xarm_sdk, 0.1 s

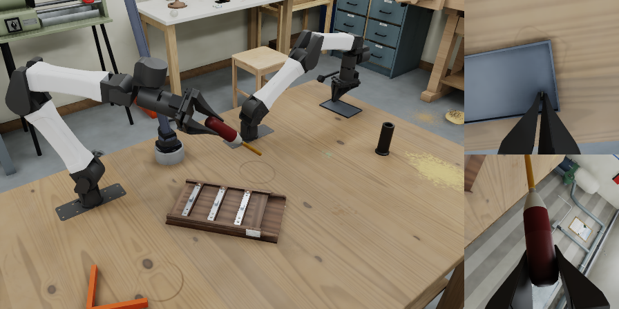R 320 -8 279, 74 62 -26, -36 69 63, 35. L 68 751 15, 0 0 -100, -95 31 0, 6. Camera 1027 -464 782, -67 47 -58, 59 81 -2
right.set_servo_cartesian([320.4, -8.2, 279.2, 112.7, 46.7, 147.3])
right.set_gripper_position(394)
left.set_servo_cartesian([68.2, 750.7, 15.1, -179.9, 0.0, -108.0])
left.set_gripper_position(70)

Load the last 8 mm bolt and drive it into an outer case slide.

right.set_servo_cartesian([320.5, -8.4, 279.2, 112.9, 46.7, 147.4])
right.set_gripper_position(339)
left.set_servo_cartesian([68.2, 750.7, 16.2, -179.9, 0.0, -108.1])
left.set_gripper_position(57)
